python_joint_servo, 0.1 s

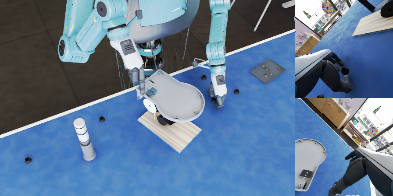R joints 23 26 -7 139 25 -115 26, 402 -248 323, 0 0 -100, 100 0 0, 72, tips 15 -12 123, 15 105 124, 6 44 74. L joints 6 18 -39 93 -5 -52 36, 397 121 -2, 0 0 -100, -98 17 0, 21, tips 17 -21 106, 17 -72 107, 6 -43 74. Torso joints 405. Base. Camera 963 -477 980, -56 28 -78, 44 90 0
right.servo_j([0.410, 0.454, -0.125, 2.426, 0.432, -2.007, 0.462])
right.gripper.move(0.072)
right.move_thumb(0.015, -0.012, 0.123)
right.move_index(0.015, 0.105, 0.124)
right.move_middle(0.006, 0.044, 0.074)
left.servo_j([0.101, 0.311, -0.673, 1.619, -0.095, -0.903, 0.629])
left.gripper.move(0.021)
left.move_thumb(0.017, -0.021, 0.106)
left.move_index(0.017, -0.072, 0.107)
left.move_middle(0.006, -0.043, 0.074)
torso.move(0.405)
base.move(0.000, 0.000, 0.000)

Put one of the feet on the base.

right.gripper.move(0.071)
right.move_index(0.015, 0.106, 0.124)
right.move_middle(0.006, 0.043, 0.075)
left.servo_j([0.100, 0.312, -0.673, 1.620, -0.095, -0.904, 0.629])
left.gripper.move(0.014)
left.move_thumb(0.018, -0.026, 0.106)
left.move_index(0.018, -0.067, 0.107)
